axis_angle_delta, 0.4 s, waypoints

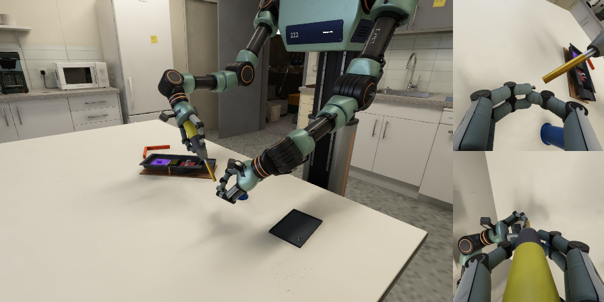R 586 -60 968, -1 67 -75, 0 -75 -67, 28, tips 0 -24 145, 12 21 146, -12 21 146. L 584 44 851, 33 -71 -62, -57 -68 47, 0, tips 0 5 129, 12 -4 130, -12 -2 130. Base. Camera 984 568 1221, -59 -73 -35, -78 63 0

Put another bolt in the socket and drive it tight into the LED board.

right position: 0.0 0.3 -0.3; rotation: 0.14 -0.99 0.03 0.6; gripper: 1.3; thumb: 0.0 2.4 -1.0; index: 0.0 -2.1 -0.7; middle: 0.0 -1.7 -0.6
left position: 0.0 -0.3 -0.2; rotation: -0.40 0.88 0.27 0.3; thumb: 0.0 -0.5 -0.3; index: 0.0 0.4 -0.3; middle: 0.0 0.3 -0.2
base: 0.0 0.0 0.0
